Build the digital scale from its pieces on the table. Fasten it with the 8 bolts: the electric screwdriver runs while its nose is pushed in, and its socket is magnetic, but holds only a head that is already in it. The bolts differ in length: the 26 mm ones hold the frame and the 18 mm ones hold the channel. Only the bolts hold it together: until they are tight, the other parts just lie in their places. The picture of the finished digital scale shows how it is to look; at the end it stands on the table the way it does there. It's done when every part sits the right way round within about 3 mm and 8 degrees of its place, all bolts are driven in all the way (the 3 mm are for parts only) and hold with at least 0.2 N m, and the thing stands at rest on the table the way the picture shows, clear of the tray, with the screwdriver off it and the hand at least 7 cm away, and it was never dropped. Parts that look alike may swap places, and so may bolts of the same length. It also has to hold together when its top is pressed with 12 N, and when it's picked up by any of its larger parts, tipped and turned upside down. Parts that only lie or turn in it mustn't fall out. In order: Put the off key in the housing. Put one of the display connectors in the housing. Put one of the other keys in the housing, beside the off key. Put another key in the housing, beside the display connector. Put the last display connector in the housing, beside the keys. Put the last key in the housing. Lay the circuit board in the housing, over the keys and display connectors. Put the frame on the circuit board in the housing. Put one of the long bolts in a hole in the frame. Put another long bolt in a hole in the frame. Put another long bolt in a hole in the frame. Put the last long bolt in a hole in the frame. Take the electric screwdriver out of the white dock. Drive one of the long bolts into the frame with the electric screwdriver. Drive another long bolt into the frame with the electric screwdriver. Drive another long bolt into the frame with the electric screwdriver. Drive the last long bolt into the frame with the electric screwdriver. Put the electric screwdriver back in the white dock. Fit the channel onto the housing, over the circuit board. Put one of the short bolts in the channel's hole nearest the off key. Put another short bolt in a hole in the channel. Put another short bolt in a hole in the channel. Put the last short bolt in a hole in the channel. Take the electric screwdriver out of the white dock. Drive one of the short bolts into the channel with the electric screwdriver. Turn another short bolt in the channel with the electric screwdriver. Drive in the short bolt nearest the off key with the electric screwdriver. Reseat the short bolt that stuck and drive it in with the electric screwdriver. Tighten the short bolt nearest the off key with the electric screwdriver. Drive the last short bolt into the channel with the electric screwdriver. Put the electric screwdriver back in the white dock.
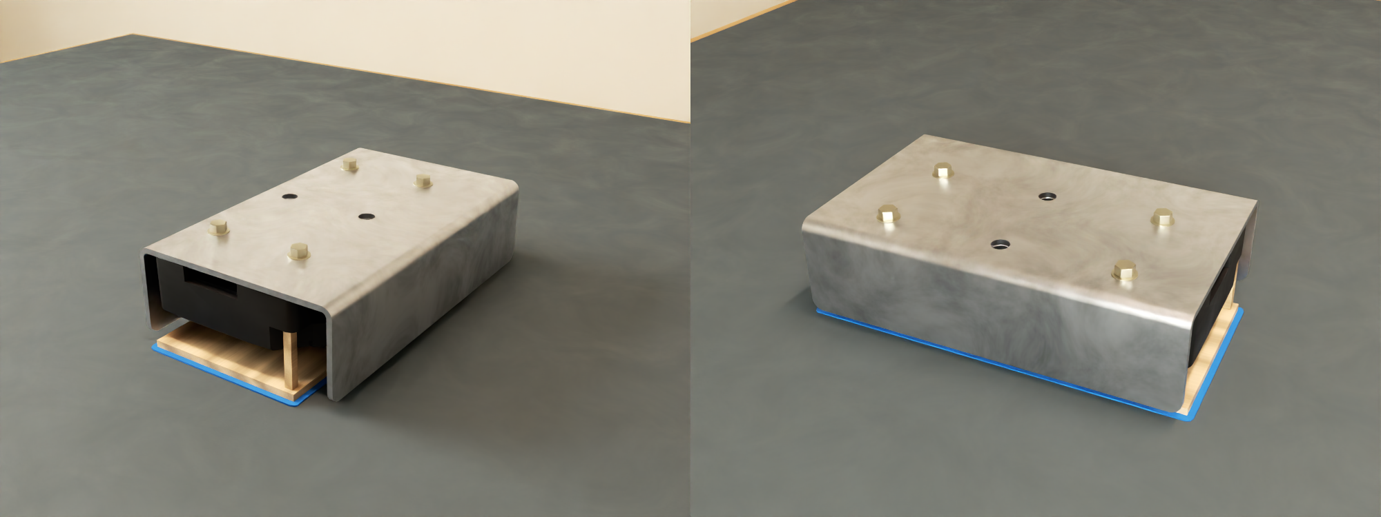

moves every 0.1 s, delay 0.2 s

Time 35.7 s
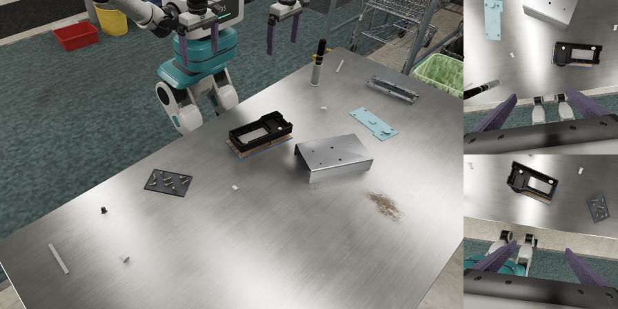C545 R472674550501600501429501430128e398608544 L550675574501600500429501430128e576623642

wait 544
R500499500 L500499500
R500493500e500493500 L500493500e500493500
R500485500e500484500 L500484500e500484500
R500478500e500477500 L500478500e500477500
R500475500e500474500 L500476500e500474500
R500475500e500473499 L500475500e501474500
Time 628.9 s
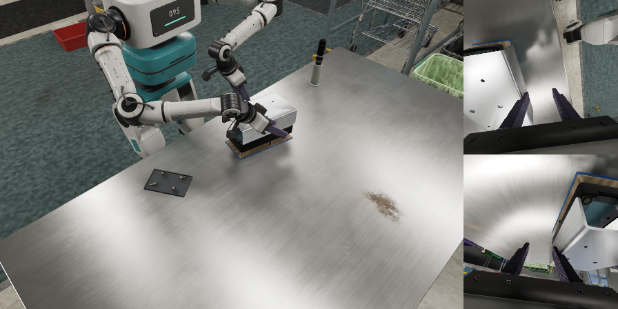C545 R546714499566566536449504586061e427675474 L515716546534591524447498585060e537637587

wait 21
R497500513 L506497492
R497503512503498502500 L507498492497501499500
R497507512504499502500 L509502492
R497512513 L509507492498501499500
R498518514 L508514492
R498523514 L506519491
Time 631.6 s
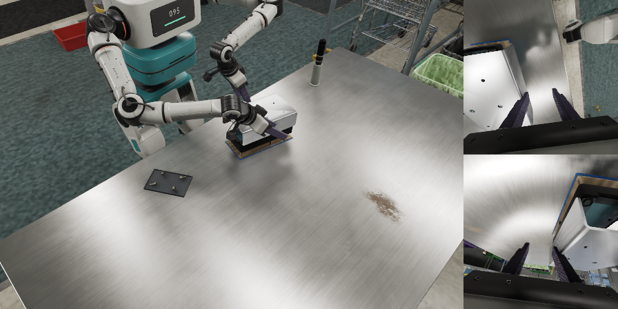C545 R546717498566567535451503587060e427676474 L516718546533591524448496585060e537638587

R497526514503497502500 L505521491
R497525513 L505520491
R496520513 L506516492
R496514513 L506510492
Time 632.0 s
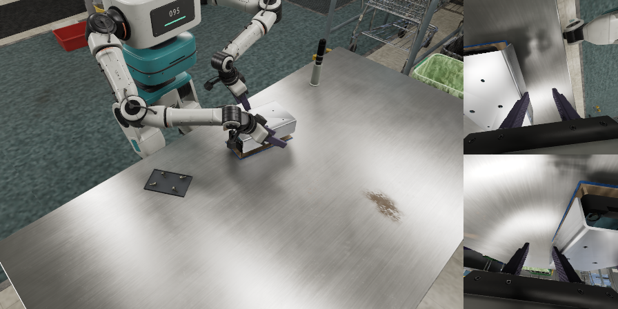C545 R546728498565567536450502587061e427680477 L516729546533591525448496585060e537644586

R496508513 L505504492
R496504513 L505500492
R496501513 L506498492
R496500513503497501500
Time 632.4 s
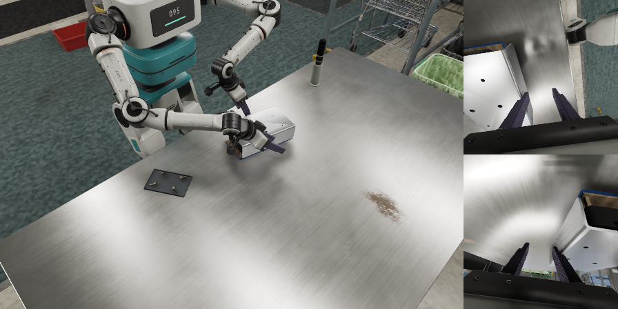C545 R546732498565567536450502587061e427681478 L516733546533591525448496585060e536647586

R496500513
hold
hold
hold
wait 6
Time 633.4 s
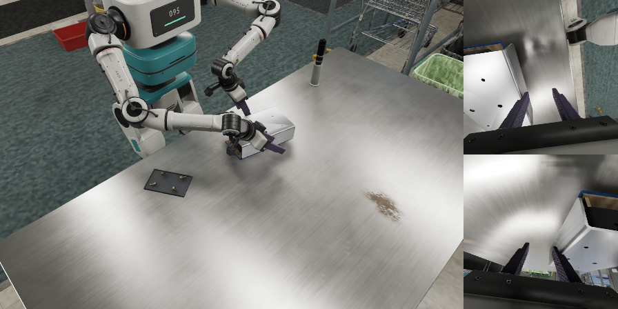C545 R546732498565567536450502587061e427682478 L516733546533591525448496585060e536647586

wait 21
R497499513502497501500 L506497491
R497498513 L506498491495500497500
R497499514502497500500 L505500492e501495500
L505500492
R497501513502497501500 L505499491496500498500
R497502513 L506499491
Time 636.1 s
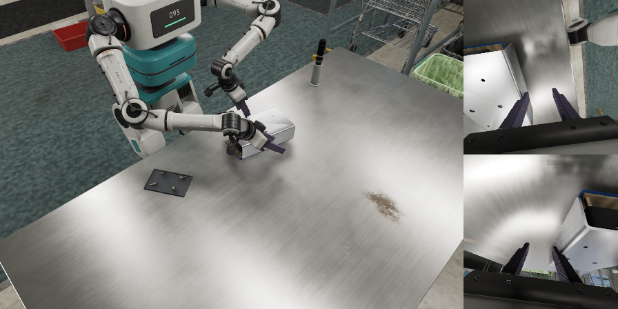C545 R546733498566567535450503587061e427683478 L516734546534591523448497585060e536647586

hold
hold
hold
hold
hold
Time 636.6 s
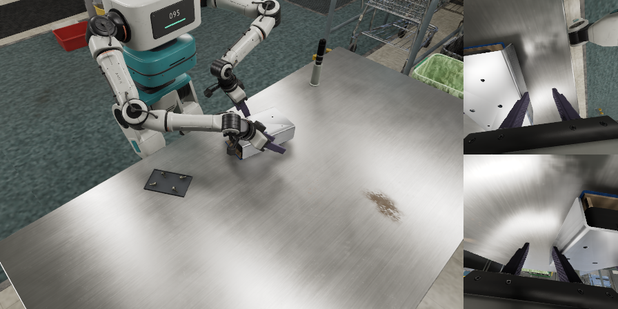C545 R546733498566567535450503587061e427683478 L516734546534591523448498585060e536647586

hold
hold
hold
hold
hold
hold
hold
hold
hold
hold
hold
L506499492
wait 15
R496501514 L506497492
R496499514 L506496492
R496498513 L506495492
R496497513 L506494491
hold
hold
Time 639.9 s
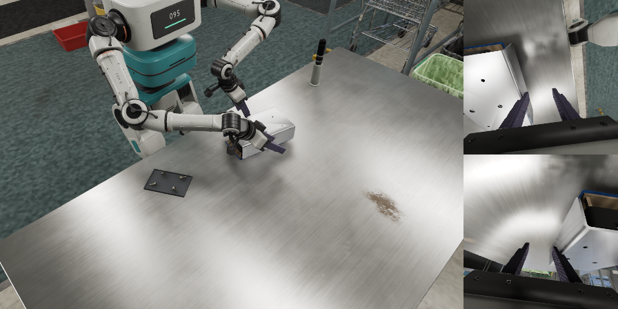C545 R546732498566567535450504587061e427683477 L516734546534591523448498585060e536646586

L506496492
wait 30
R496501514 L506496492497500498500
R496502514504497502500
R496503514 L505497492497500498500
R496503514 L505498492
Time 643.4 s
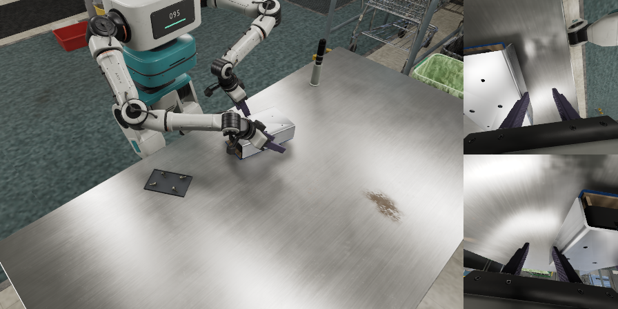C545 R546732498566567535450503587061e427683478 L516733546533591523448497585060e536646586

R496503514 L506499492
R497502514 L506499491
hold
hold
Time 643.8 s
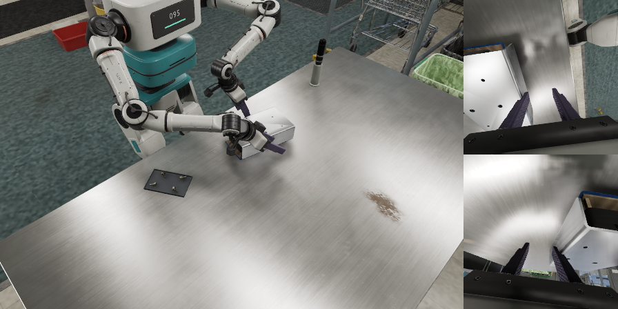C545 R546733498566567536450502587061e427683478 L516734546533591524447497585060e536647586

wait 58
R497502511502498501500 L505498493498501499500
R498501507 L503498496
R499501504501499500500 L501499498498500499500
R500500500500500500500 L500499499499499499500
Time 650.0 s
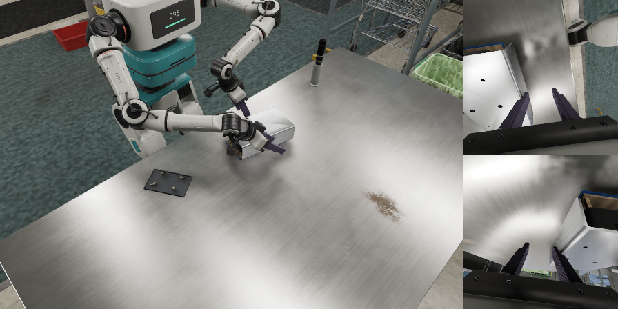C545 R546733498566566536450502587061e427683478 L515734546533591524448497585061e536647586

R501500498 L499499501
R502500497 L498499503
R502497496 L498497503500501500500
R501493497500500500496 L499494502
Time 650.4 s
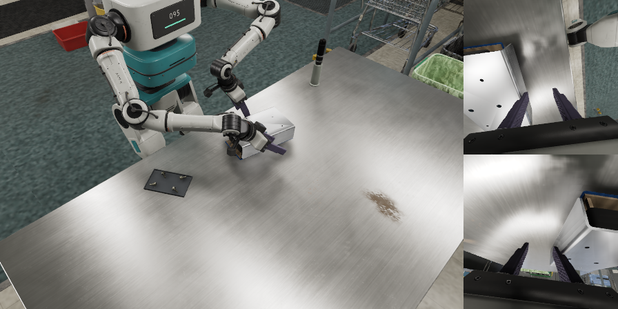C545 R546733497565567536450502587064e428683478 L515734547534591524447498585064e536647586

R499488497 L500490502
R497483497500501501490 L500486502
R489482494500501503500 L499483501
R480486491499502506491 L499483501
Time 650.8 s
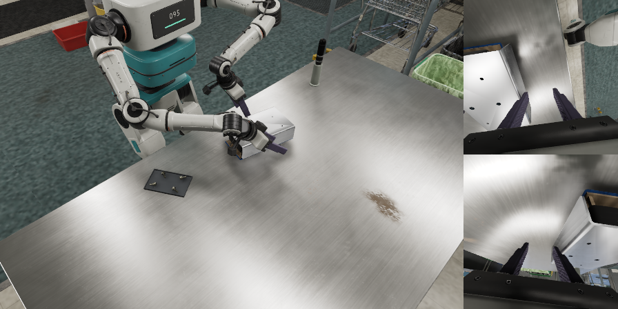C545 R546729496565567536450502587064e428680476 L514730548534591524447497585064e537644587

R468493487499503508500 L499487501
R458500486499504510494 L500491501
R451505484499505512500 L500495501
R448506484499506512493
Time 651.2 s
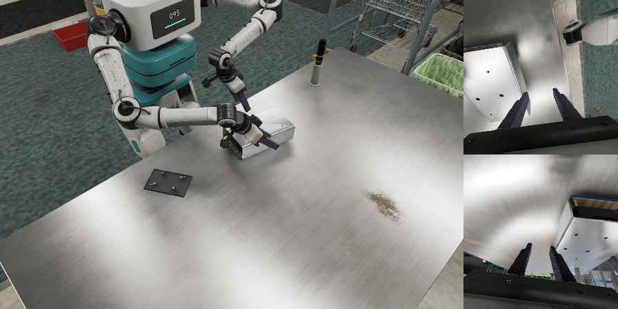C545 R535724491560573532454499589041e418676469 L514724548534591523448498585064e538641588

R448506484499506512500
R448506484499506513494
R448507483499506513500
R447508483498506513497
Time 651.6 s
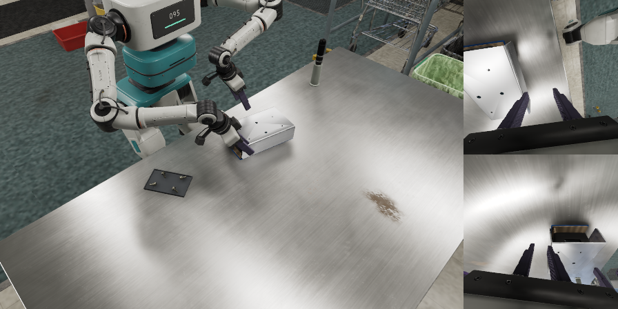C545 R513726484549584525464494593028e403672464 L514723548534591524447497585064e538641588

R446508484498506513500
R447506484498506512500
R447507483497506512500
R447508482497507512500
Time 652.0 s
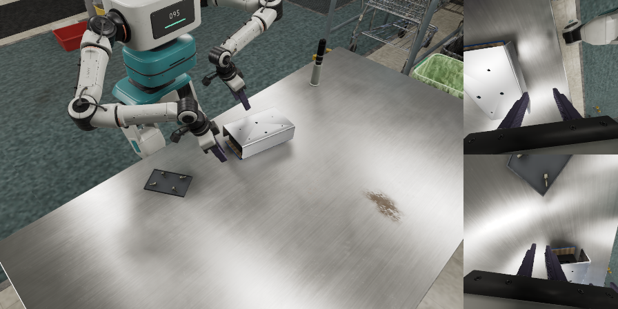C545 R489729476535592518475491596025e389667461 L514723548534591524447497585064e538641588

R448508481497507512500
R448507481496507512503
R448506482496507511500
R448506482496507511500
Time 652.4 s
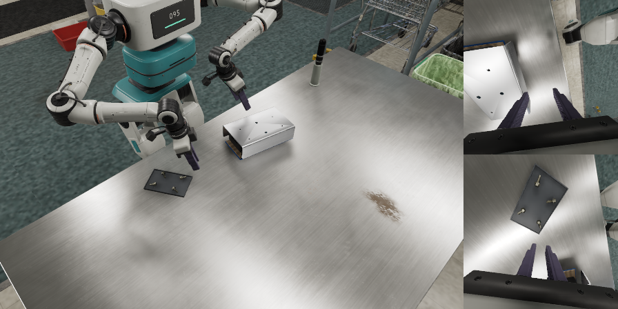C545 R466732468520598510487493599025e376663461 L514723548534591524447497585064e538641588

R453504484496506510500
R460502487496505508495
R470502491497504507500
R481502494498503505500
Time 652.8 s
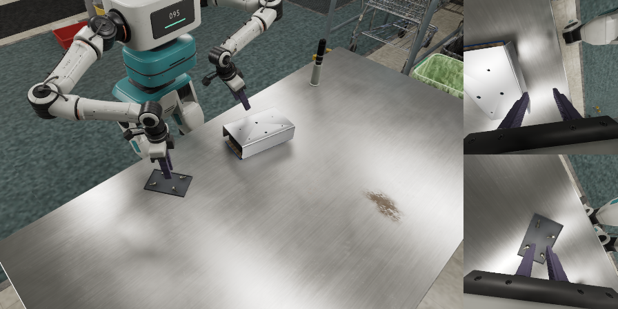C545 R445734460506600502498498600028e365658463 L514723548534591524447497585064e538641588

R491501496
hold
hold
hold
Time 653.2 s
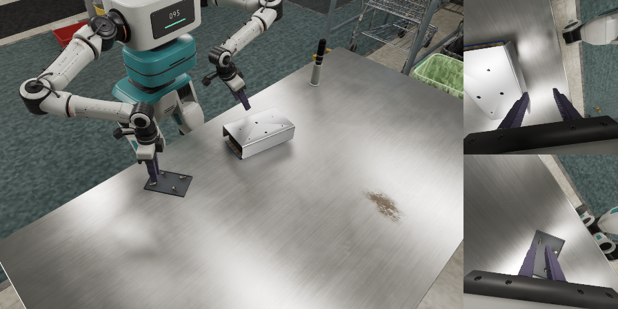C545 R437735458500600499501501600022e363656464 L514723548534591524447497585064e538641588

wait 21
R500502500
R501506500
R501512500
R500517500
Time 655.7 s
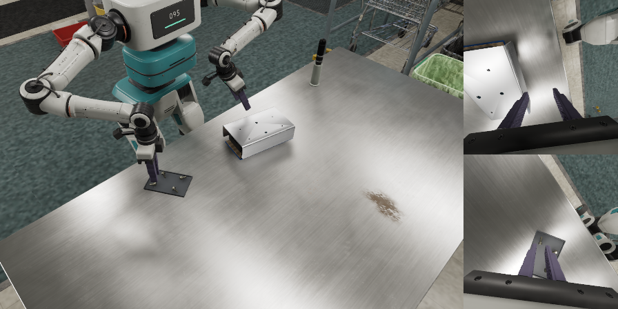C545 R438735458500600499501501600022e364657464 L514723548534591524447497585064e538641588

R500518500
R500515500
R501510500
R500505500500500500486
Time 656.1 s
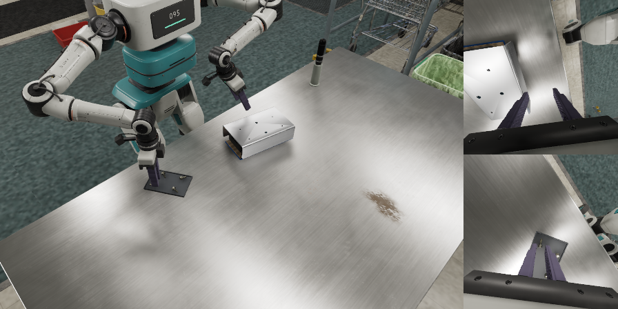C545 R438743458500600499501501600022e365659464 L514723548534591524447497585064e538641588

R500502500
hold
hold
hold
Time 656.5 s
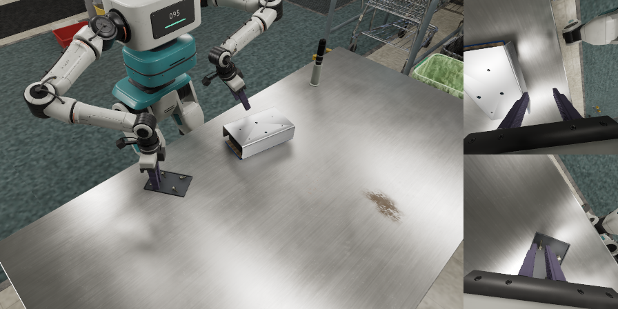C545 R438745458500600499501501600022e365660464 L514723548534591524447497585064e538641588

hold
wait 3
R500495500
R500487500
R500483500
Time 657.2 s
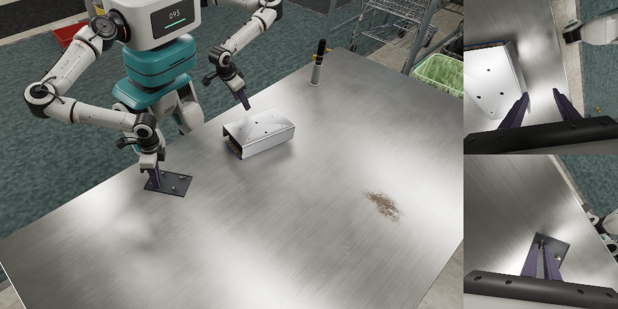C545 R438744458500600499501501600014e365660464 L514723548534591524447497585064e538641588

R500484500
R500489500
R500495500
hold
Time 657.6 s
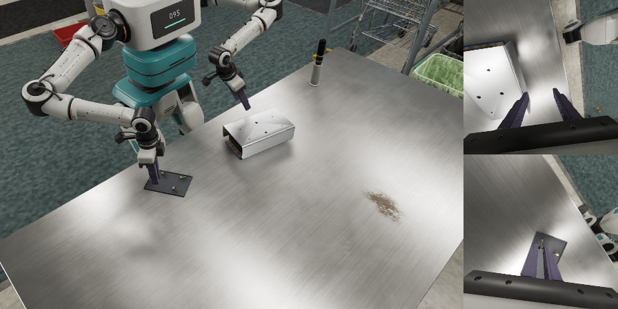C545 R438738458500600499501501600014e364658464 L514723548534591524447497585064e538641588

hold
Re499512503
hold
R499501500
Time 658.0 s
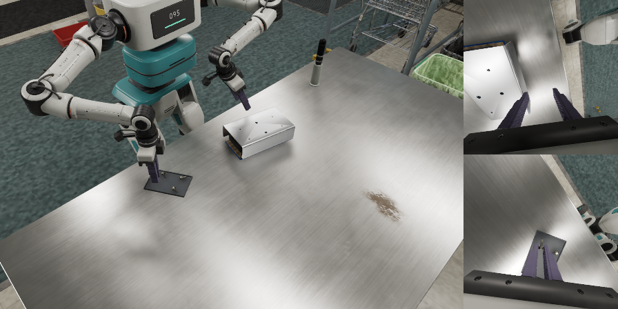C545 R438737458500600499501501600014e364660465 L514723548534591524447497585064e538641588

hold
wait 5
R501500501
R505499504502499499500
R510498509505496497500
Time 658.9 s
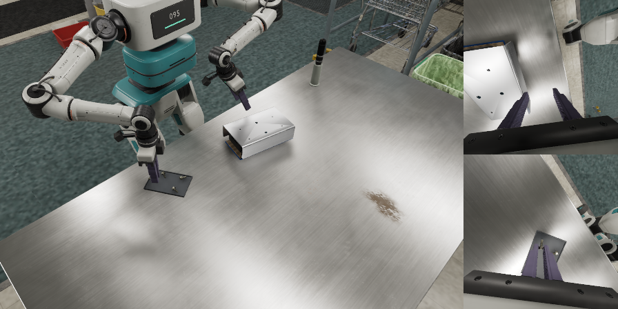C545 R438737458500600499501501600014e364661465 L514723548534591524447497585064e538641588

R519495515507493493500
R527493522510490490500
R534491528513487488500
R540489531515486486500
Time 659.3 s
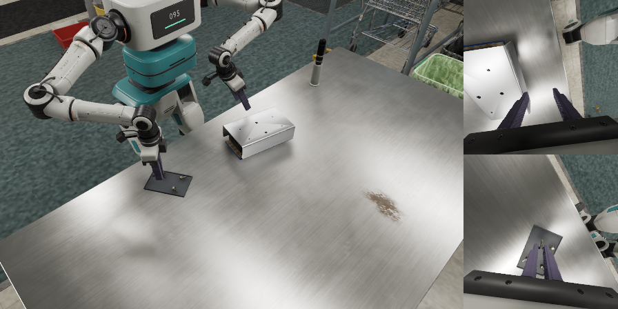C545 R444735463507599508493493599014e365662464 L514723548534591524447497585064e538641588

R541487532515485484500
R541486532514485482500
R542487533513486481500
R542487533513487481500
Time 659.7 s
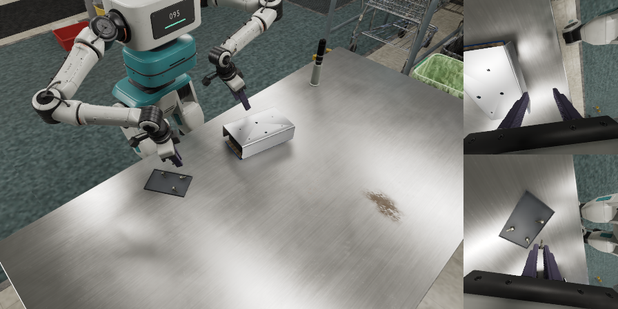C545 R461730477524592533468476591014e372667464 L514723548534591524447497585064e538641588

R542486533513487480500
R542485533512488478500
R540485533511490478500
R539485532510491477500
